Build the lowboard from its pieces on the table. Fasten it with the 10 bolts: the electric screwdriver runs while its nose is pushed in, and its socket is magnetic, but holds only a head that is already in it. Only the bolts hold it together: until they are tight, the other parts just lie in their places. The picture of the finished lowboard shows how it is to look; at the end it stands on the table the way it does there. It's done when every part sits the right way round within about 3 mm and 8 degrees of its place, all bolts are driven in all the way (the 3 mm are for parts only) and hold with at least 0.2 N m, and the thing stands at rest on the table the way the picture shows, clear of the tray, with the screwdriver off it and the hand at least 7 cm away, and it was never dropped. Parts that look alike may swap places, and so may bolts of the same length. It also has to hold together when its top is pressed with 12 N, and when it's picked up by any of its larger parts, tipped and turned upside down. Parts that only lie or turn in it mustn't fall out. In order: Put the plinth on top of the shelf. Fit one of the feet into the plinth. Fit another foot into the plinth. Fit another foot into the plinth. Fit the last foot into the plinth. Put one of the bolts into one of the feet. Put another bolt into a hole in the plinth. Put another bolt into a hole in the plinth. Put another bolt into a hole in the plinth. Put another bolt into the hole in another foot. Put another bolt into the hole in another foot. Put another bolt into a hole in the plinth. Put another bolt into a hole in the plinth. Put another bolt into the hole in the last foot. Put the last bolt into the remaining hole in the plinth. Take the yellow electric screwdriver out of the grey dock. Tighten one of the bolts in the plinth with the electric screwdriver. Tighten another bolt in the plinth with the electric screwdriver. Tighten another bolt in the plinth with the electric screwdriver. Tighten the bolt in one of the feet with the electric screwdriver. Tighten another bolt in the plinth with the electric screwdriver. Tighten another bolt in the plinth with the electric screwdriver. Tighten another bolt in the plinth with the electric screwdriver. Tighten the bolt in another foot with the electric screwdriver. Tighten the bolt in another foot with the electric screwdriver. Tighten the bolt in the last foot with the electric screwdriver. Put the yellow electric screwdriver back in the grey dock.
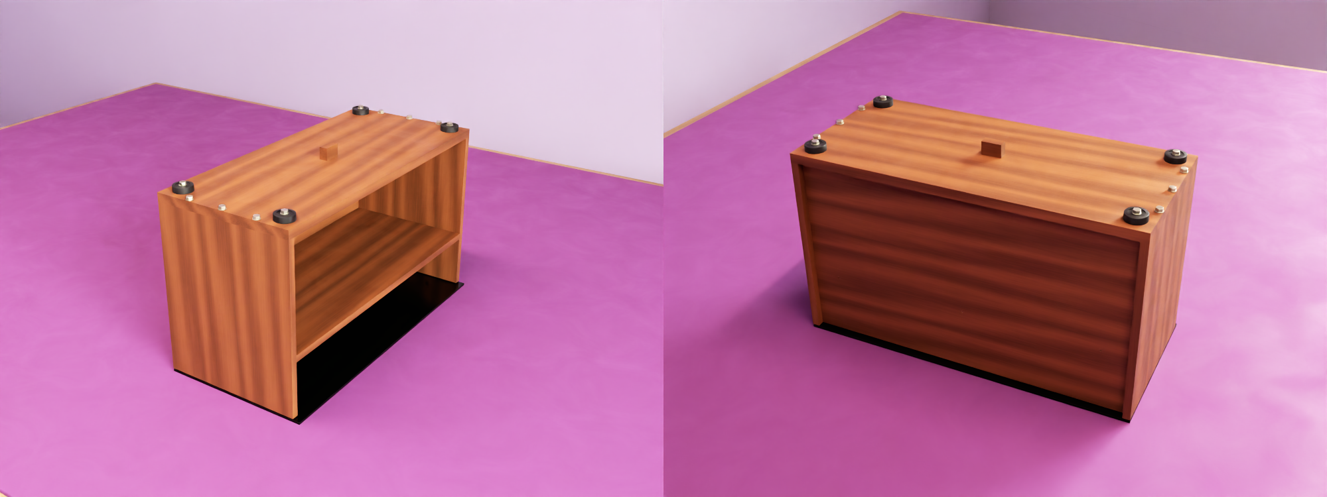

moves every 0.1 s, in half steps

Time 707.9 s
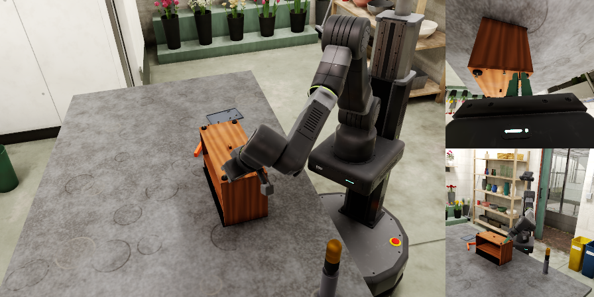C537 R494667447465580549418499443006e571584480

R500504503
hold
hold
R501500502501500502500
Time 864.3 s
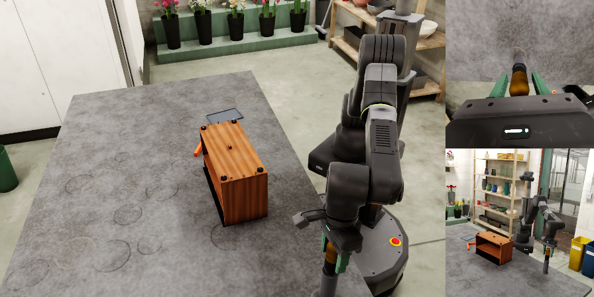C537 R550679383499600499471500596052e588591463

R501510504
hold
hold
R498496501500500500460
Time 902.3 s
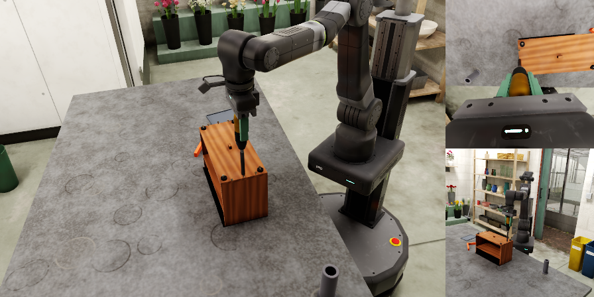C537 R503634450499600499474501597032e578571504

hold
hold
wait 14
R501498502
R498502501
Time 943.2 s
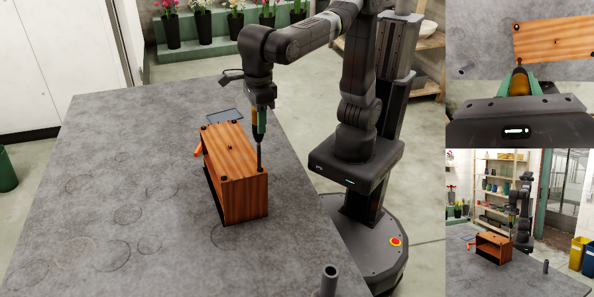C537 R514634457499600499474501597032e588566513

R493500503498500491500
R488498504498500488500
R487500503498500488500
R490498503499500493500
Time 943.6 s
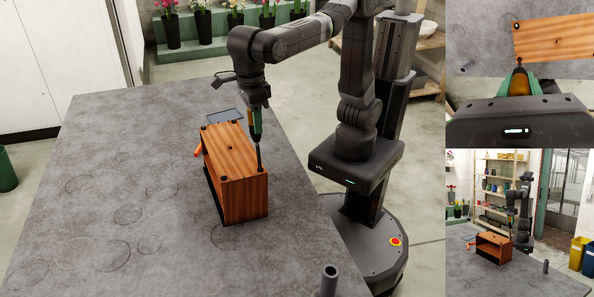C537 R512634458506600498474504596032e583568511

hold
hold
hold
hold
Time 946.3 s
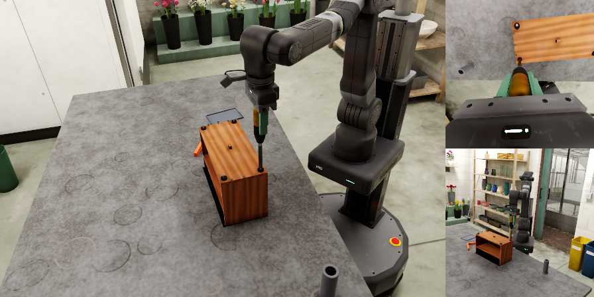C537 R515635457499600499474501597032e588566513

R501508502
R501508502
R500510500
hold
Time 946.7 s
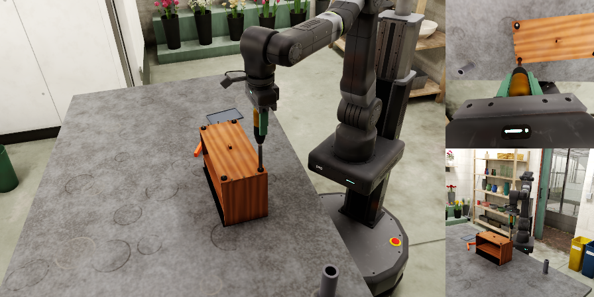C537 R515635457499600499474501597032e588566513

hold
hold
hold
hold
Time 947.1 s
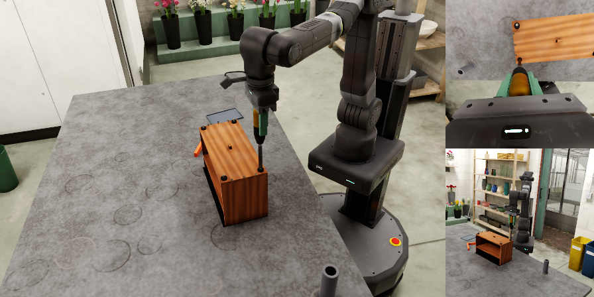C537 R515635457499600499474501597032e588566513

hold
R500508500
hold
hold
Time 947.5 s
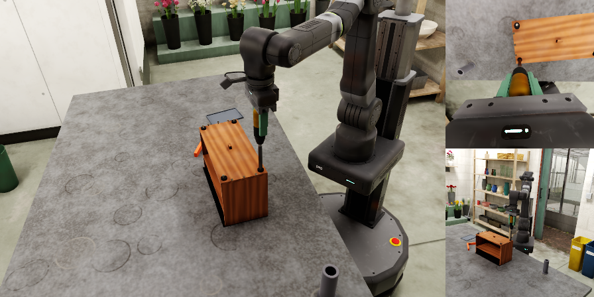C537 R515636457499600499474500597032e588566513

R501508502
hold
hold
hold
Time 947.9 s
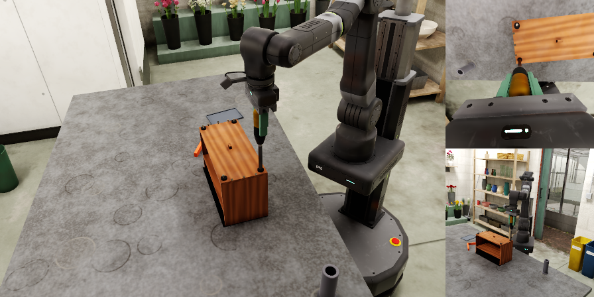C537 R515636457499600499474501597032e588566513

hold
hold
hold
hold
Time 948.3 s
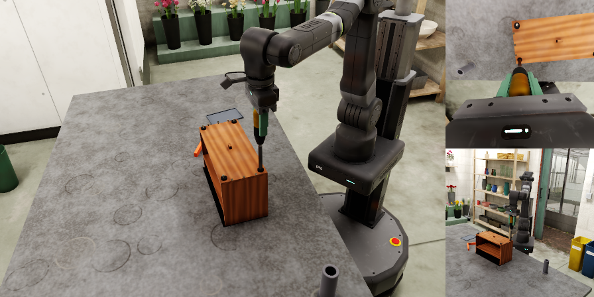C537 R515636457499600499474501597032e588566513

hold
hold
hold
hold
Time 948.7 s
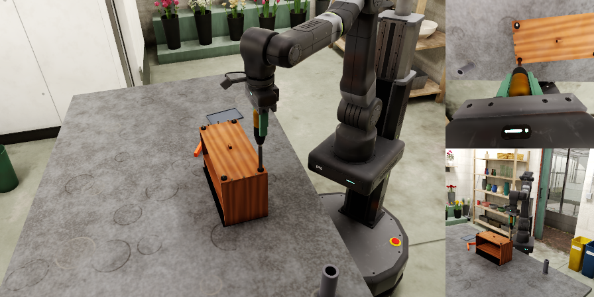C537 R515636457499600499474501597032e588566513

hold
hold
hold
hold
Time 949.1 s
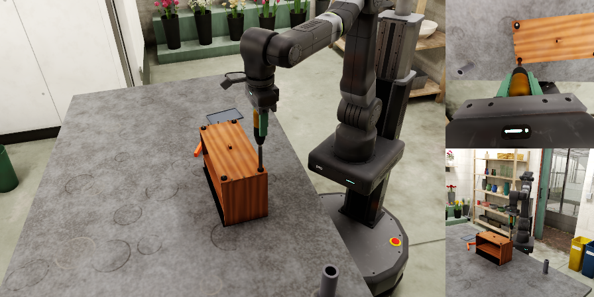C537 R515636457499600499474501597032e588566513

hold
hold
hold
R501506502
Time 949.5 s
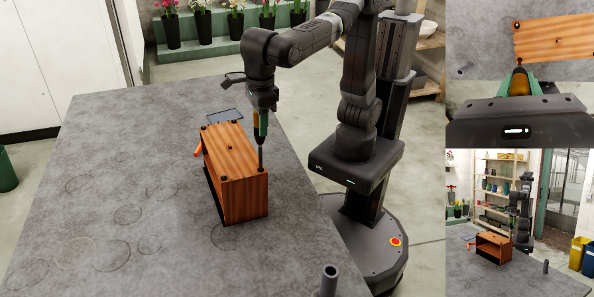C537 R515636457499600499474501597032e588566513

hold
R501508502
hold
hold
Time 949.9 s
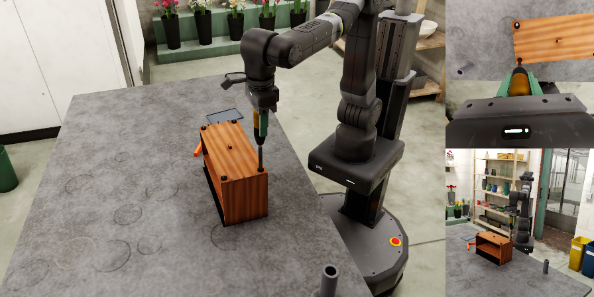C537 R515636457499600499474501597032e588566513

hold
R500508500
hold
hold
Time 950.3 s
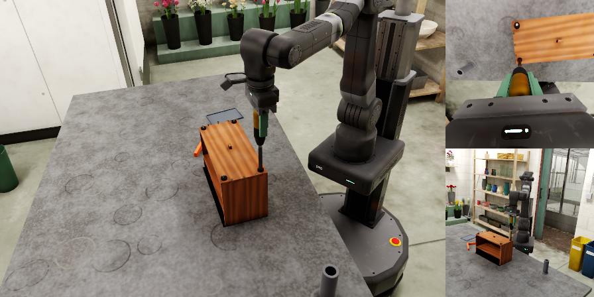C537 R515637457499600499474501597032e588566513

hold
hold
hold
R501506502
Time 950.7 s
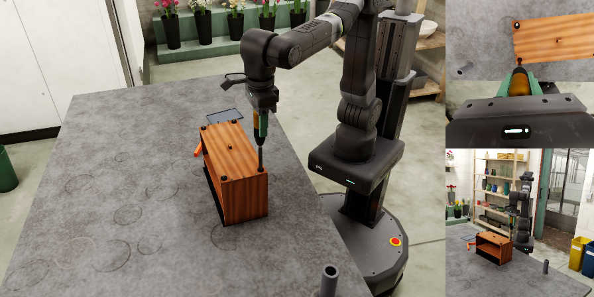C537 R515637457499600499474501597032e588566513

hold
hold
hold
hold
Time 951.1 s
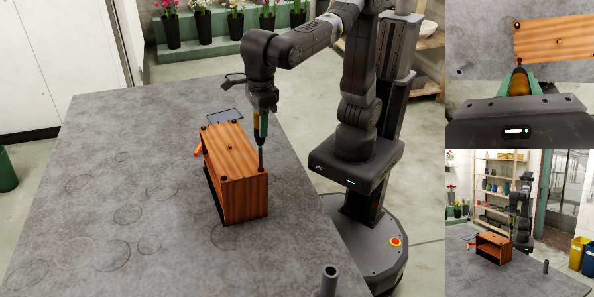C537 R515637457499600499473501596033e588566513

hold
hold
hold
R500508500
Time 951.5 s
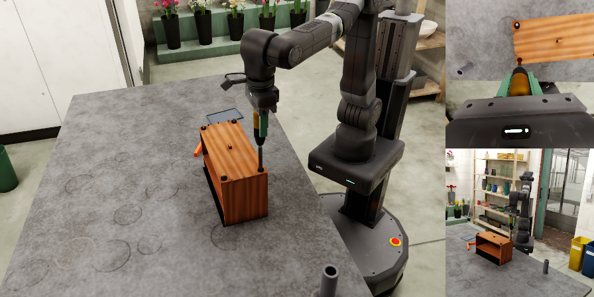C537 R515637457499600499474501596033e588566513

hold
hold
hold
R501508502
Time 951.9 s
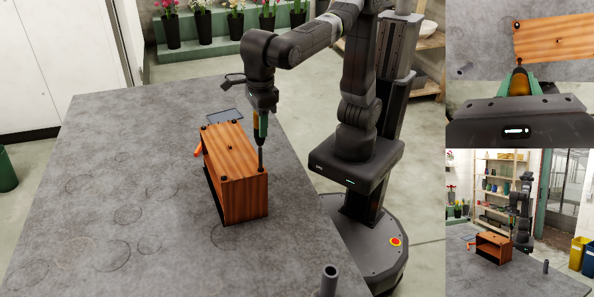C537 R515637457499600499474500596033e588566513

hold
R500508500
hold
hold
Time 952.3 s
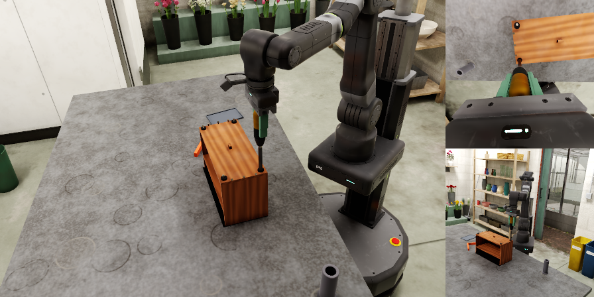C537 R515637457499600499474500596033e588566513

hold
hold
hold
hold
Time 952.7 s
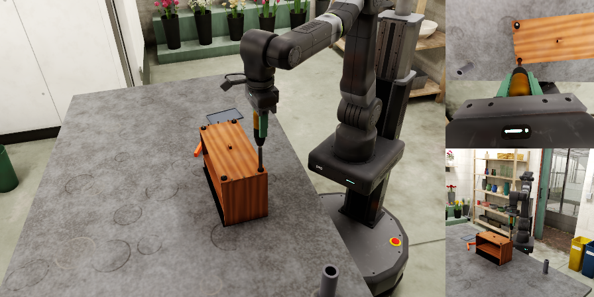C537 R515637457499600499474500597033e588566513

hold
hold
hold
hold
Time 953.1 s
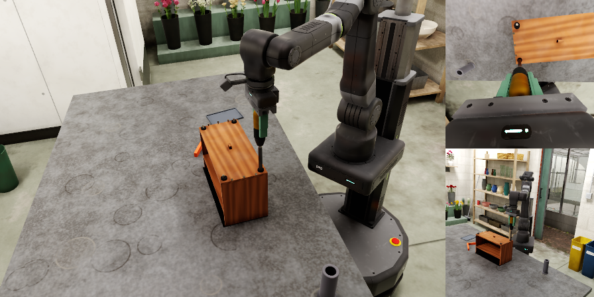C537 R515637457499600499474500597033e588566513

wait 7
R501504502
R500496503
R500486503
R501478502
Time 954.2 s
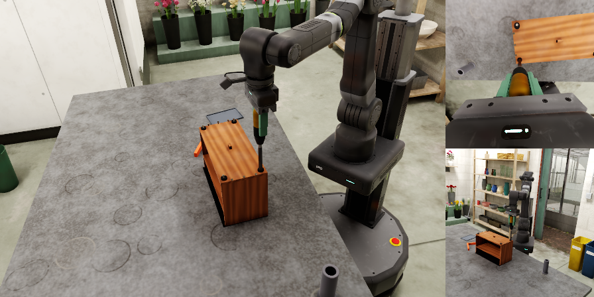C537 R515636457499600499474501596033e588566513

R501474502
hold
hold
hold
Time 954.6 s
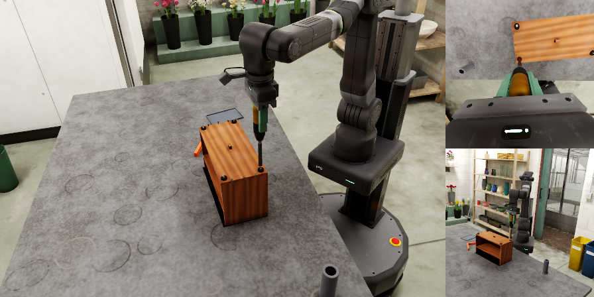C537 R515633457499600499474500597033e588566513

hold
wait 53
R498492507
R490486516
R478478533
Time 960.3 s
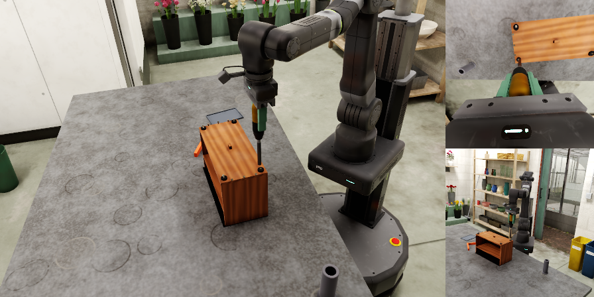C537 R514632458499600499474500596033e588566514

R467470555
R456468572
R447472581
R443480582
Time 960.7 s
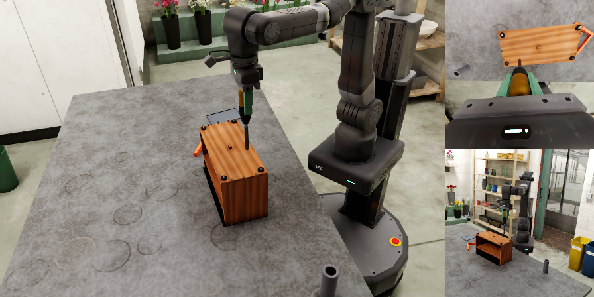C537 R505626472499600499474501597033e586566517

R442482584
R441486586
R442490591
R443496592
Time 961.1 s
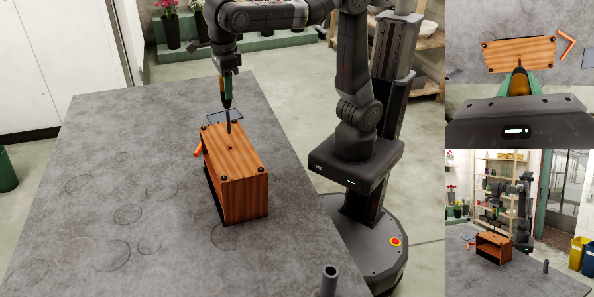C537 R494624488499600499474500597033e580567519

R443502592
R445506591
R448514588
R452518580
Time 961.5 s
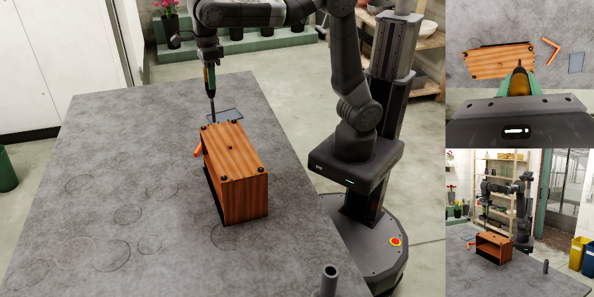C537 R480626510499600500474500597033e572569522

R454520571
R464520550
R482522525
R495516507
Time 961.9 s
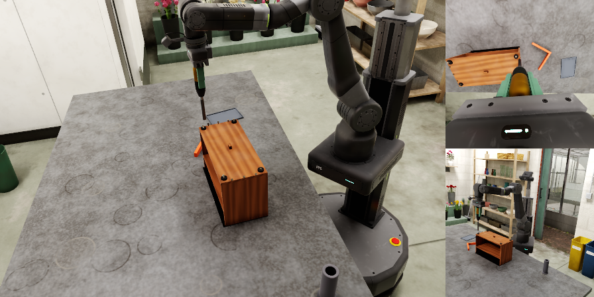C537 R472631521499600500474500597033e564572524

hold
hold
hold
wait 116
R506498501
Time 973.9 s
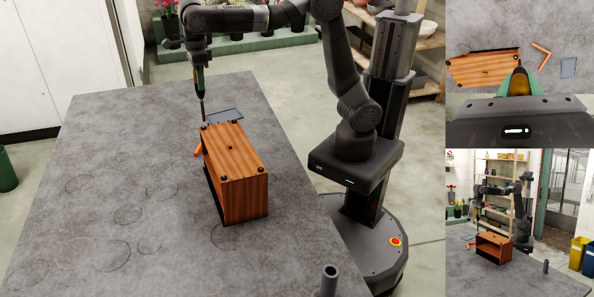C537 R471632521499600500474500597033e564572524

R513502503
R518506503
R518508500
R514508499
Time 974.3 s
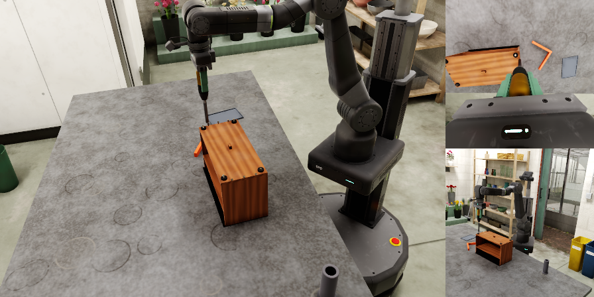C537 R474634521499600500474500597033e567571525

hold
R504498499
hold
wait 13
R503500500
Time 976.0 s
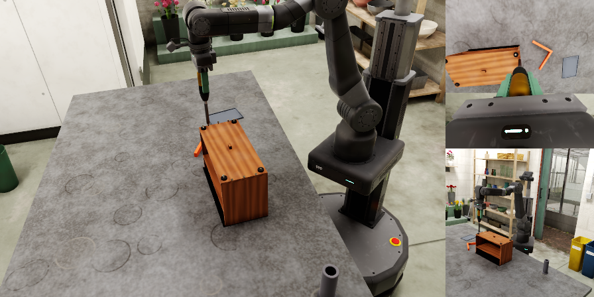C537 R475635521499600500474500597033e567571525

R504502499
R503502497
hold
R502502499
